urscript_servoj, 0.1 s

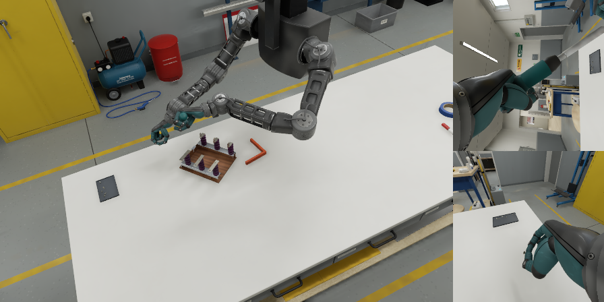R joints 31 15 -31 75 2 -61 91, 701 -177 128, 35 42 -84, 65 -75 -10, 0, tips 18 39 106, 20 50 108, 7 44 66, -10 42 59. L joints 63 34 -72 102 -8 -51 23, 692 74 392, 85 30 -44, -48 78 -40, 0, tips 36 -63 103, 19 -35 71, 6 -34 70, -9 -31 64. Torso joints 429. Base. Camera 1082 1091 1340, -36 -60 -71, -80 59 -8
servoj([0.5481, 0.2666, -0.5362, 1.3065, 0.0268, -1.0655, 1.5903]) # right
rq_move(255) # right
set_thumb([0.018, 0.039, 0.106]) # right
set_index([0.020, 0.050, 0.108]) # right
set_middle([0.007, 0.044, 0.066]) # right
set_ring([-0.010, 0.042, 0.059]) # right
servoj([1.0917, 0.5951, -1.2502, 1.7852, -0.1454, -0.8988, 0.3962]) # left
rq_move(255) # left
set_thumb([0.036, -0.063, 0.103]) # left
set_index([0.019, -0.035, 0.071]) # left
set_middle([0.006, -0.034, 0.070]) # left
set_ring([-0.009, -0.031, 0.064]) # left
set_torso([0.429])
set_base([0.000, 0.000, 0.0000])

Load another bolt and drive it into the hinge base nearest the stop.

servoj([0.5350, 0.3023, -0.5235, 1.3150, 0.1386, -0.9806, 1.4973]) # right
set_thumb([0.019, 0.041, 0.104]) # right
set_index([0.020, 0.049, 0.106]) # right
set_ring([-0.010, 0.041, 0.060]) # right
servoj([1.0361, 0.4889, -1.2142, 1.6256, -0.1933, -0.8698, 0.4981]) # left
set_thumb([0.035, -0.065, 0.102]) # left
set_index([0.021, -0.044, 0.056]) # left
set_middle([0.006, -0.044, 0.056]) # left
set_ring([-0.010, -0.041, 0.055]) # left
